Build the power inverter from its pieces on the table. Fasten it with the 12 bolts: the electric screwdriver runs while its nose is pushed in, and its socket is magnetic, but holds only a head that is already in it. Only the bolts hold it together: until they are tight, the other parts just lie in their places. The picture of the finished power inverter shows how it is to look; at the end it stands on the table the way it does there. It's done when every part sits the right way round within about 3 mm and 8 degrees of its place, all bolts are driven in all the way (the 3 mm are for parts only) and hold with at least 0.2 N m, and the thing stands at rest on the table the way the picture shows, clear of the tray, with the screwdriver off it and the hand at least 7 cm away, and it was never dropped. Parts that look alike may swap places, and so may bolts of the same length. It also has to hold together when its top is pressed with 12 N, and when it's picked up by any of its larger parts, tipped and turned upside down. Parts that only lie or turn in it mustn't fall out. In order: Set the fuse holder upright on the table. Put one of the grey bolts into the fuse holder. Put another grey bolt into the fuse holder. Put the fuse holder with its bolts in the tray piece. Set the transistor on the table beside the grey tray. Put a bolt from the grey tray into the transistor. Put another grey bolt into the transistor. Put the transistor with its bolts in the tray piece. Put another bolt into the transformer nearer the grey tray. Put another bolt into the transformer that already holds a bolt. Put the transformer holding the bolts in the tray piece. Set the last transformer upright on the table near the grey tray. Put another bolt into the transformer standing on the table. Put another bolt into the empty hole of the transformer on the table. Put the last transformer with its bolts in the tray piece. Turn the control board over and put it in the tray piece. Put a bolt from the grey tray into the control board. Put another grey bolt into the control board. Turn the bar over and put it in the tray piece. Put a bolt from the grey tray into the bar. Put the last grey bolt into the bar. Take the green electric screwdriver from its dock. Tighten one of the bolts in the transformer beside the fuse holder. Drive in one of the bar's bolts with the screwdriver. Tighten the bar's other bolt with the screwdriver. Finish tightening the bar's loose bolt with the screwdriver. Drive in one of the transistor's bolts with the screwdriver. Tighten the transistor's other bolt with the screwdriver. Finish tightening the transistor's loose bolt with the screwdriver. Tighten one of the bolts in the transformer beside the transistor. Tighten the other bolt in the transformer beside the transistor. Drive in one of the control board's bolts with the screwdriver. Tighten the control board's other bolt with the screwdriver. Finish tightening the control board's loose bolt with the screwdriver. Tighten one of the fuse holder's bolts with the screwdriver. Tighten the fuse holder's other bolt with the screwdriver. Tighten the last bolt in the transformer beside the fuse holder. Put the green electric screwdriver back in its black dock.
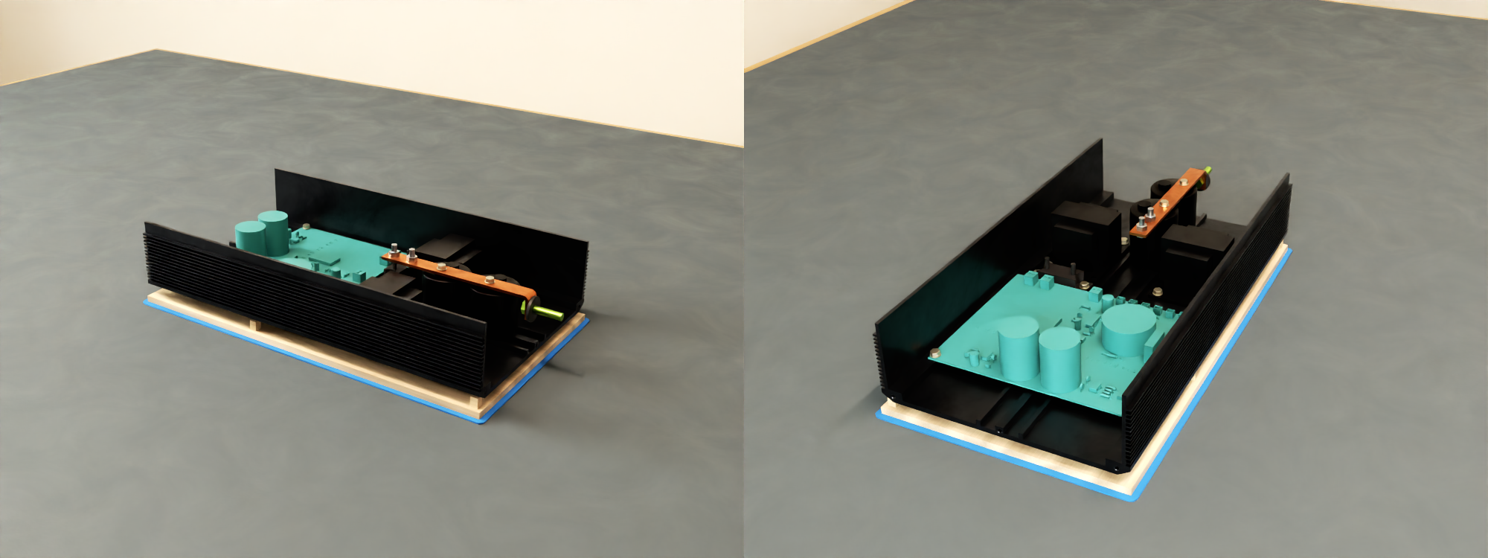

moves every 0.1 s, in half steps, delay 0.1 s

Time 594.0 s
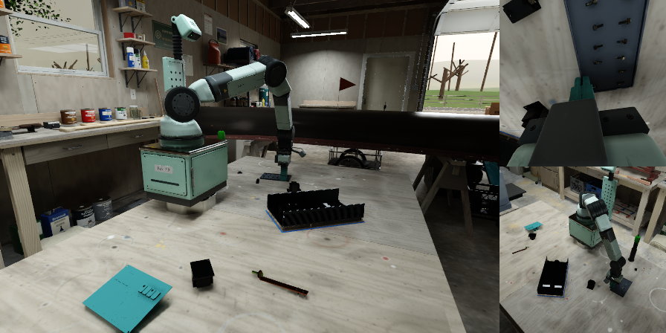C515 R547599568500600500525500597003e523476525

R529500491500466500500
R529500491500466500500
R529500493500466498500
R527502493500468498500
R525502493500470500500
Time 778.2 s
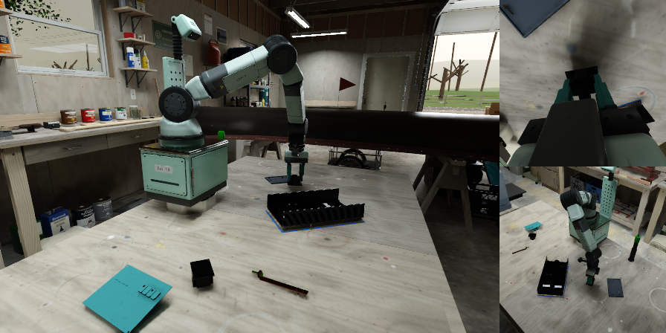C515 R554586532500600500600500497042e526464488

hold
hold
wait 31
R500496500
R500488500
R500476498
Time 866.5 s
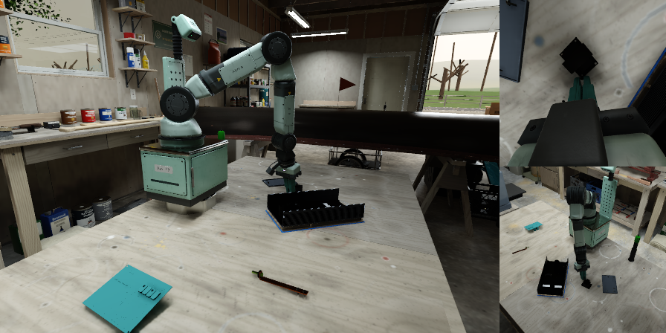C515 R548597519520596521573500432006e525461496

hold
R500502500
hold
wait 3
R500502500
hold
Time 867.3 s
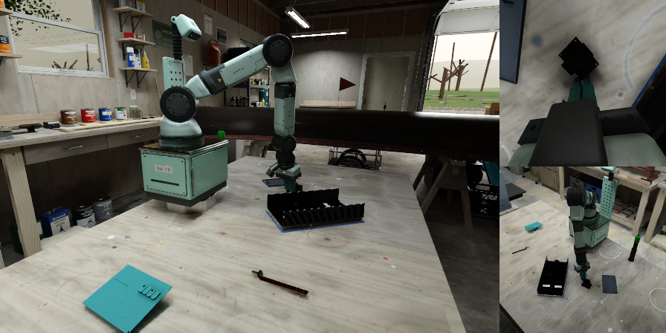C515 R548598519520596521573500431006e525462496

R500502500
R500502500
hold
R500502500
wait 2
R500502500
hold
R498502500
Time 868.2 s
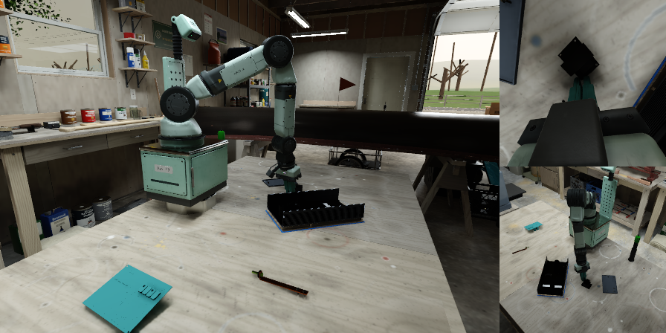C515 R548599519520596521573500431006e525463496

hold
R498502498
hold
R500502498
hold
R502502498
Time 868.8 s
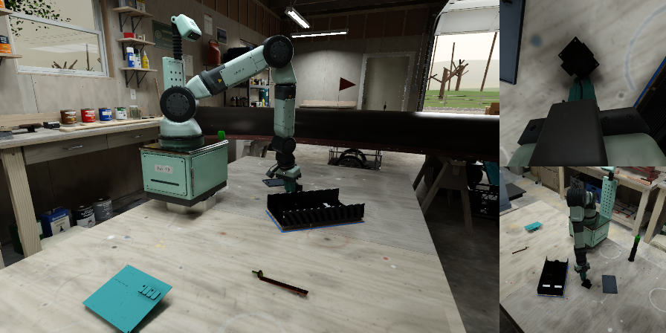C515 R548599519520596521573500432006e525463496

R502502500
hold
R502502502
R500500502
hold
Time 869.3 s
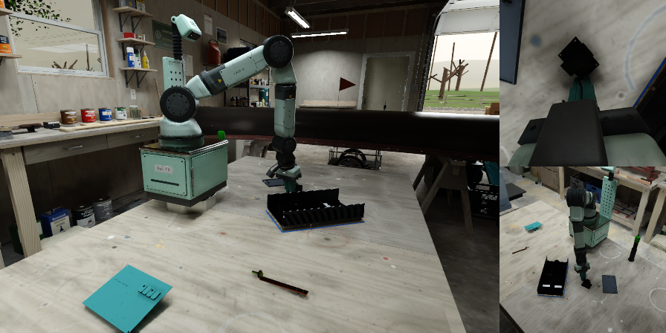C515 R548599519520596521573500431006e525463496

R500502500
R500502498
hold
hold
hold
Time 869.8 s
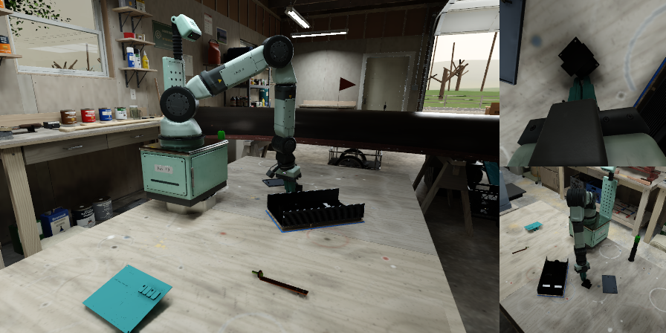C515 R548599519520596521573500432006e525463496

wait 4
R500500498
R500500498500500500514
R500500500500500500505
hold
hold
R500498500
R500494500
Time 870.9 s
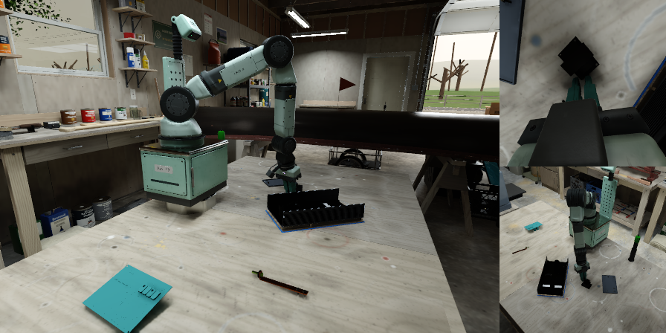C515 R548599519520596521573500432011e525463496

R498486498
R498474496500500500505
R500466496
R500468498
R500474500
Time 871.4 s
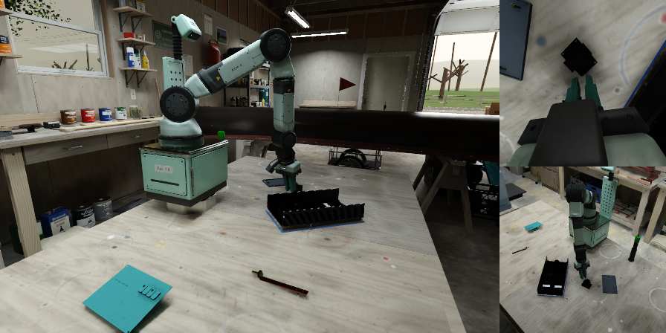C515 R548592519520596521573500431016e522456494

R498486502
hold
hold
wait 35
R500498500
R500492502498498500500
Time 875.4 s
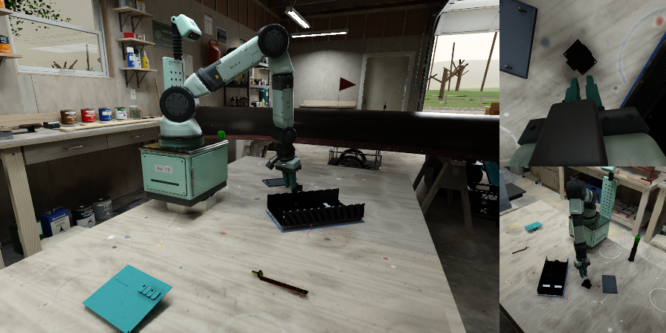C515 R548590519520596521573500432016e521455494

R497484506492494499500
R492476517486490498500
R485468528478486498500
R478462541470480497500
R473462551462474498500
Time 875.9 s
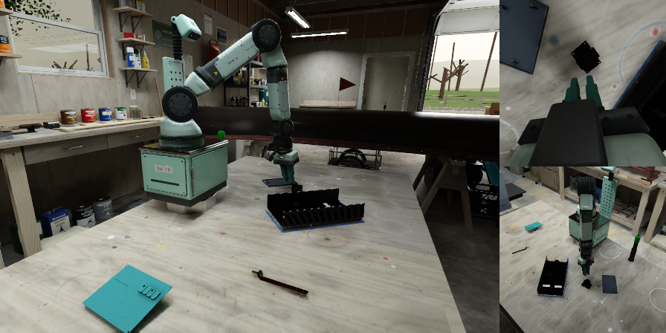C515 R544583525520598508580488442016e511447513

R470472556458472501500
R470482558454470501500
R470488558454470503500
R470492560454470507500
R472496559453472509500
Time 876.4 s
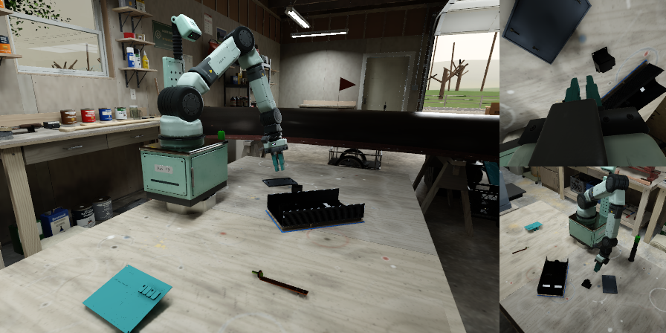C515 R536578541519594473593474474016e489450546

R472500559453472511500
R472506557453472513500
R470514556453472515503
R469522552456476517500
R471528549458478519500
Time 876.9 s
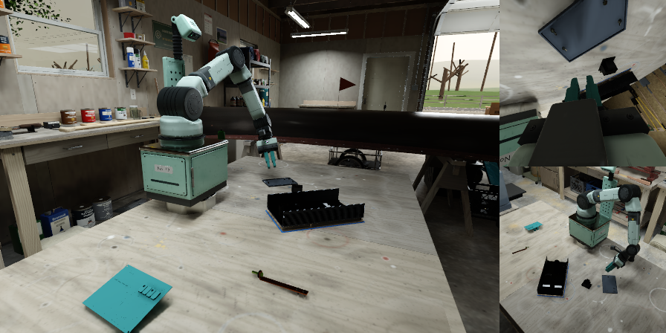C515 R528580556519578440598483509018e481467563

R475536547464482518497
R480540540471486515500
R489538529479492510500
R494532519489494505500
R497524508494496503500
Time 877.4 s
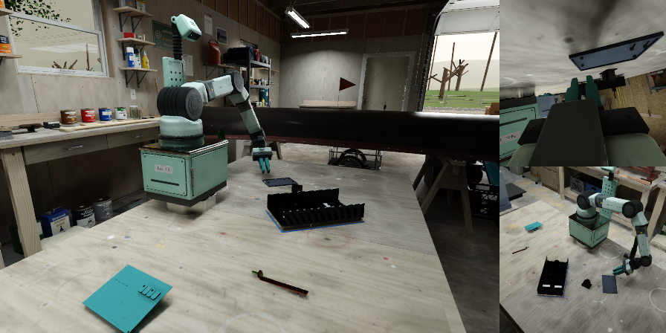C515 R524590566518563425597500523015e481489570

R500514502
hold
R500502500
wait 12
R500500500500502500503
R502504500
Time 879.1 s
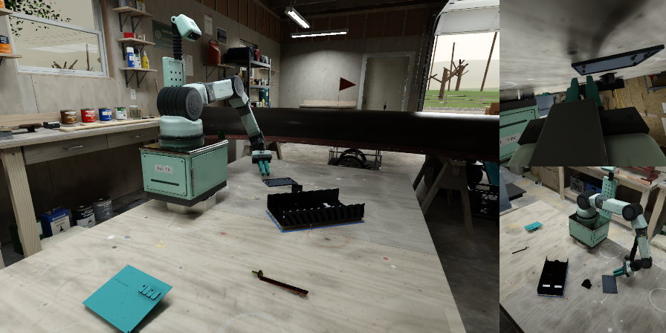C515 R524592566518563424597500524015e481491571

R504508500500504500496
R506512499500504500500
R506516499500506500492
R506518499
R504516500502504500500
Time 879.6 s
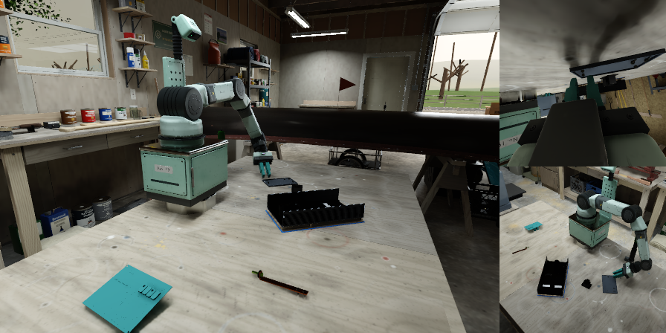C515 R525595566515563424598500519018e483496570

R500512500
R500506500
hold
R500500500
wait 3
R500502502
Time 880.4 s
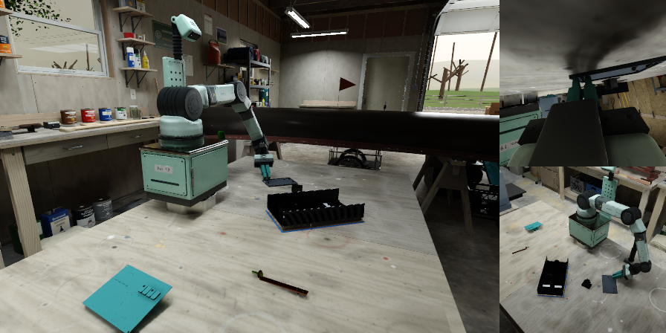C515 R525597566514563424598500518010e484497570

R502502502
hold
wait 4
R500500500500500500490
hold
hold
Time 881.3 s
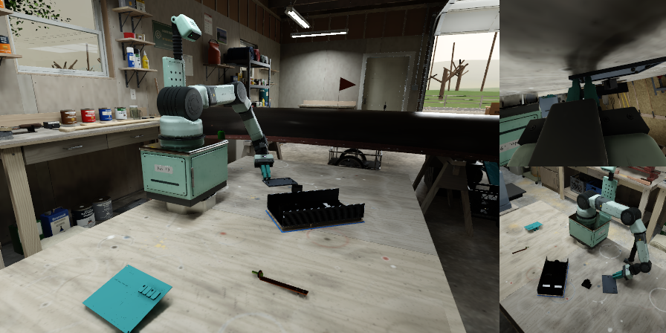C515 R525597566514563424598500518007e484497570

hold
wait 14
R500496500
R500492500
R502482498500498504500
R506474495505498510500
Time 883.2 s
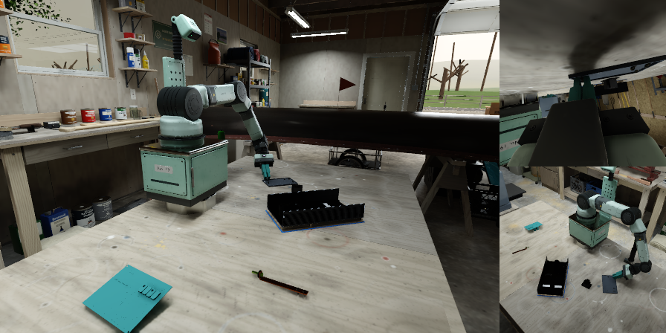C515 R525596566514563424598500519006e484495570

R509468493510496517500
R513466491515492523500
R515468488521488530500
R517470486526484537500
R518476484529482541500
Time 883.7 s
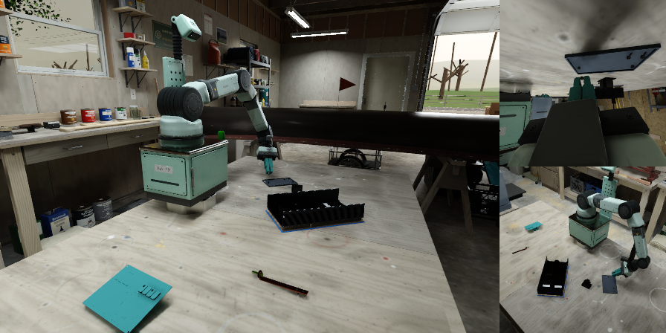C515 R529587564505575435595517528006e493478561

R520482482531480541500e555446436
R520488482532478539500
R518490484532476537500
R522492482532474535500
R528494481534472533500
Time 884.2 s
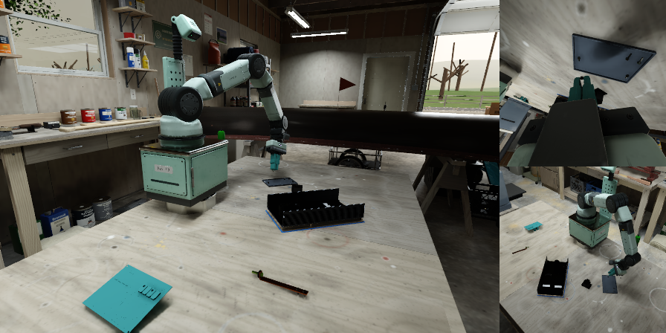C515 R534583559486590458575537554006e509468541

R526496481534470533500
R524496481533468529500
R526498477533466527500
R531500474533464525500
R535502474530460521500
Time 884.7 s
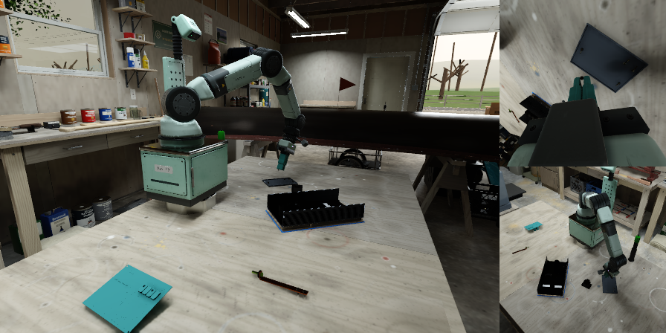C515 R541582553470593480544532584006e522469520

R537502472528456517500
R537502470526456513500
R540504463523454512500
R542508461521450510500
R542510461517448506500
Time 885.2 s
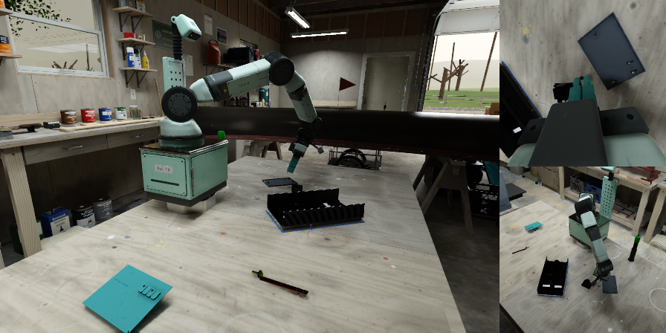C515 R552583545462592489501512599006e530477506

R538514462513452505500
R534520464510456503500
R529522471508462501500
R523520475504470502500
R514516484502482500500
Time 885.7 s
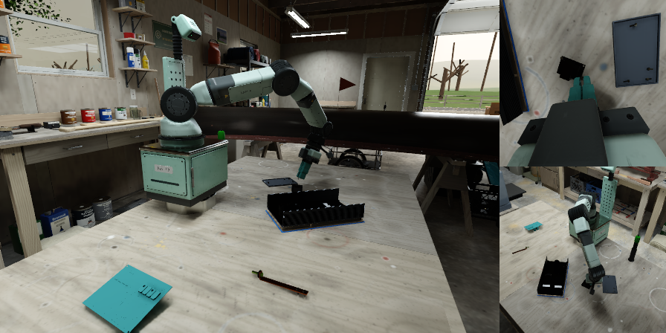C515 R561587535464592484460501592006e533485502

R507510493500492500500
R502506498500496500500
hold
hold
hold
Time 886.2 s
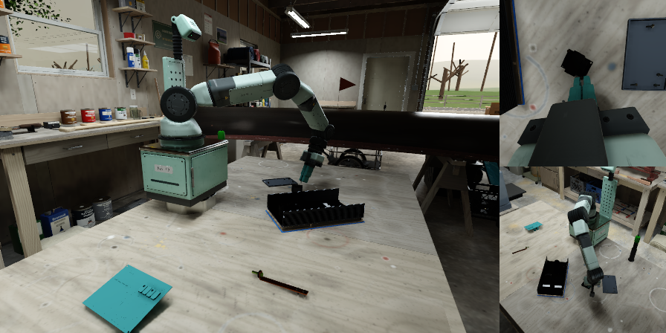C515 R563589534465592482454500589006e533486502

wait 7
R502502500
R502508502
R502518502
R502526504
R502530504
R500528502
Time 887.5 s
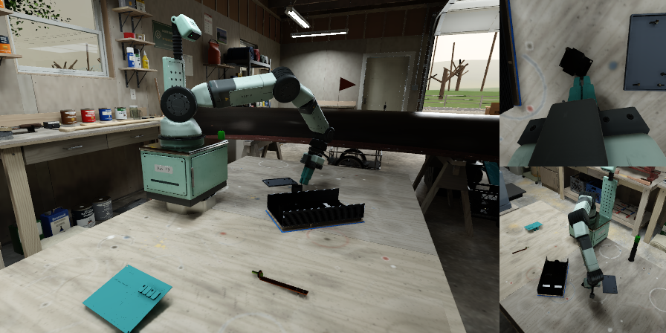C515 R563593534465592482454500589006e534489503

R500522500
R500514500
R500508500
hold
hold
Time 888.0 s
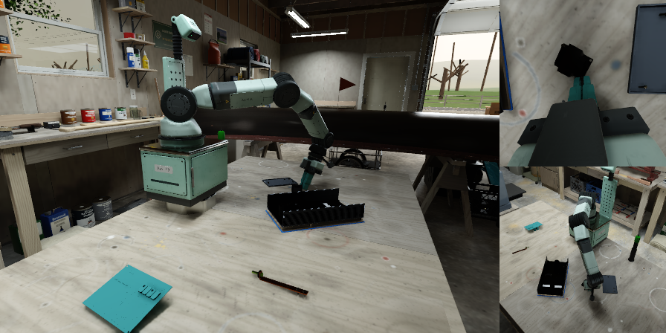C515 R563598534465592482454500589006e534494504

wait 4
R500502500
hold
R498502498
R500500498
hold
